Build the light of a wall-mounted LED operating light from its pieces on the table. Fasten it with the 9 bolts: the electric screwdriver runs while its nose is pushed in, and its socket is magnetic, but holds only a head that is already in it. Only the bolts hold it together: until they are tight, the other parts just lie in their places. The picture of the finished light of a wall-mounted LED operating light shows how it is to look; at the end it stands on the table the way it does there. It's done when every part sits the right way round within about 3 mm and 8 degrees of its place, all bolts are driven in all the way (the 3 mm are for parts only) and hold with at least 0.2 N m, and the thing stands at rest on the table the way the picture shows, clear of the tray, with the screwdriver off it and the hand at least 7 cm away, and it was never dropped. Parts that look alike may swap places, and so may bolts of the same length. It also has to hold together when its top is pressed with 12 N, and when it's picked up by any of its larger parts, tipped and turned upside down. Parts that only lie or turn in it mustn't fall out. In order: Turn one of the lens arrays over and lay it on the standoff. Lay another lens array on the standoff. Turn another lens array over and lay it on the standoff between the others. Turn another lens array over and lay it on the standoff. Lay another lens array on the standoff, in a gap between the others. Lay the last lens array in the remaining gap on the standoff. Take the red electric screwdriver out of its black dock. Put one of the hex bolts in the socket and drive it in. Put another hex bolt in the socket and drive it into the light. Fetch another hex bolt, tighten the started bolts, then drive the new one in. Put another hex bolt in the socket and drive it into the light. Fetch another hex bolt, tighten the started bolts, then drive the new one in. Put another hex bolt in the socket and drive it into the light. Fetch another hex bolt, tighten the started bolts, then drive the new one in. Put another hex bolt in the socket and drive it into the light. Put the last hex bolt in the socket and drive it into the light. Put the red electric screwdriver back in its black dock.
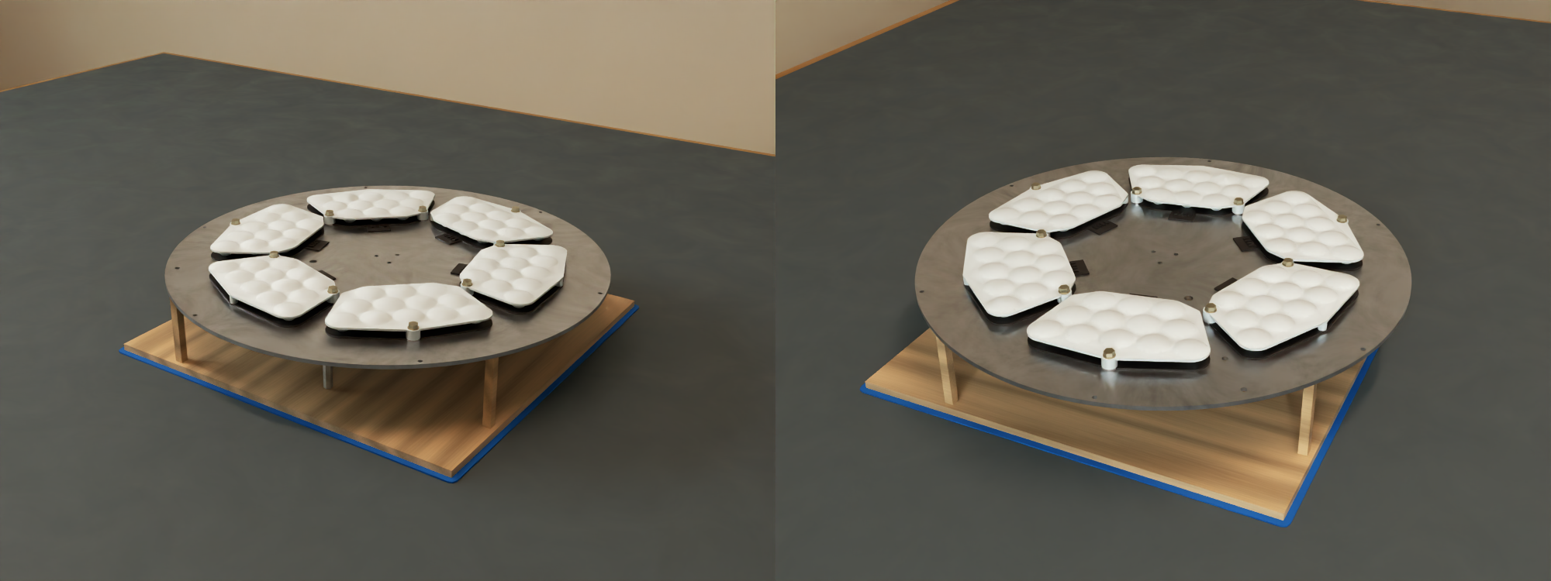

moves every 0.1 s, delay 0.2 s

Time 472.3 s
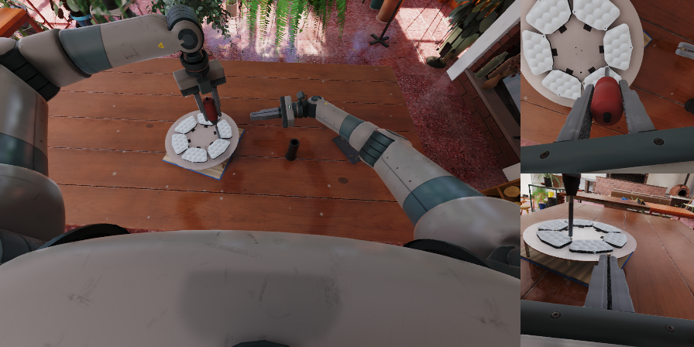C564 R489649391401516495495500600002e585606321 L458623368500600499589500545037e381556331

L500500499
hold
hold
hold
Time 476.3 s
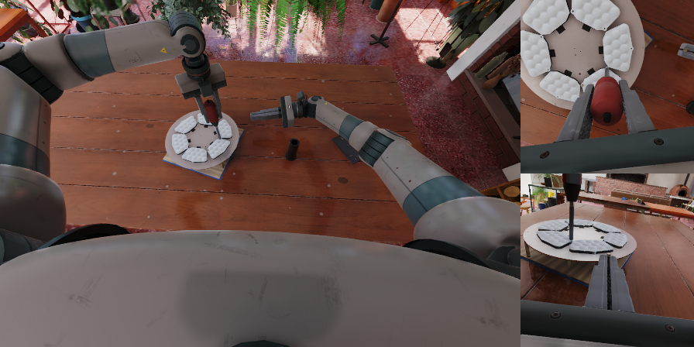C564 R489649392401516495495500600002e585606321 L458626368500600499589500545037e381558331

hold
hold
hold
hold
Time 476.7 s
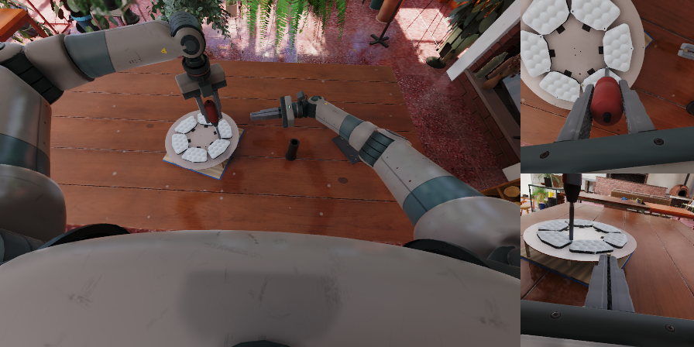C564 R489649392401516495495500600002e585606321 L458626368500600499589500545037e381558331

hold
hold
hold
hold
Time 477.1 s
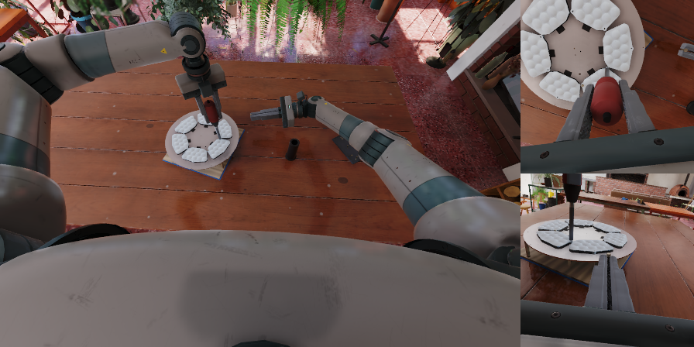C564 R489649392401516495495500600002e585606321 L458626368500600499589500545037e381558331

hold
hold
hold
hold
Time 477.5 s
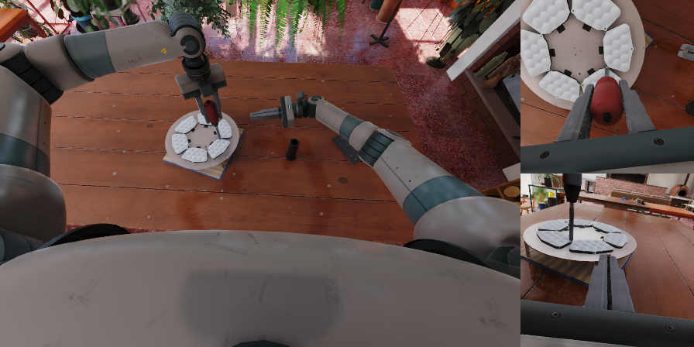C564 R489649392401516495495500600002e585606321 L458626368500600499589500546037e381558331

hold
hold
hold
hold
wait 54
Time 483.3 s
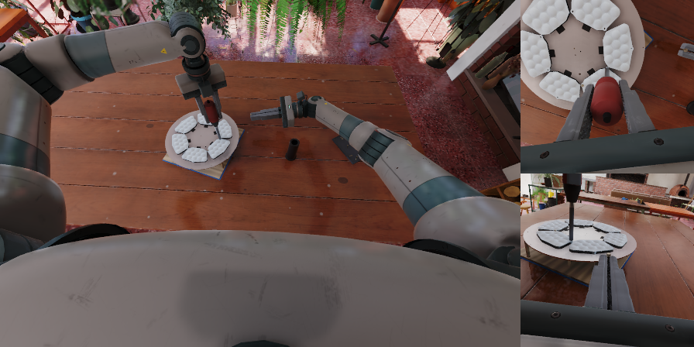C564 R489649392401516495495500600002e585606321 L458626368500600499589500545037e381558331

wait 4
L500501499
L500500499
L500496499
L500492498
L501486499
